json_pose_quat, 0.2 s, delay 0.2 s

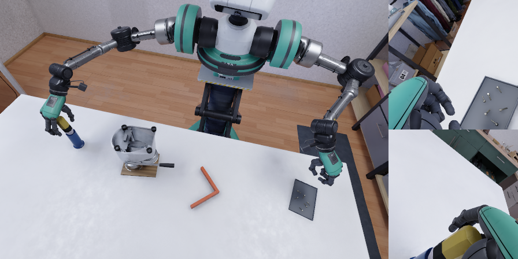R 518 -607 142, 7 -1 -100, 99 -12 7, 66, tips 14 4 124, 24 85 126, 6 85 126, -10 40 66, -21 39 59. L 476 422 114, 0 0 -100, -71 -71 0, 1, tips 18 -35 106, 18 -59 108, 6 -43 74, -10 -40 66, -21 -39 59. Base. Camera 924 -6 851, -60 -9 -80, -22 97 5
{"right": {"position": [0.518, -0.607, 0.142], "rotation": [0.026, 0.748, 0.663, 0.025], "gripper": 0.066, "thumb": [0.014, 0.004, 0.124], "index": [0.024, 0.085, 0.126], "middle": [0.006, 0.085, 0.126], "ring": [-0.010, 0.040, 0.066], "little": [-0.021, 0.039, 0.059]}, "left": {"position": [0.476, 0.422, 0.114], "rotation": [0.000, 0.924, -0.383, 0.000], "gripper": 0.001, "thumb": [0.018, -0.035, 0.106], "index": [0.018, -0.059, 0.108], "middle": [0.006, -0.043, 0.074], "ring": [-0.010, -0.040, 0.066], "little": [-0.021, -0.039, 0.059]}, "base": [0.000, 0.000, 0.000]}

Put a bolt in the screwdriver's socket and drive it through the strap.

{"right": {"position": [0.517, -0.607, 0.138], "rotation": [0.028, 0.748, 0.663, 0.025], "gripper": 0.063, "thumb": [0.015, 0.008, 0.124], "index": [0.023, 0.085, 0.126]}, "left": {"position": [0.474, 0.424, 0.114], "rotation": [0.002, 0.924, -0.383, 0.001]}}
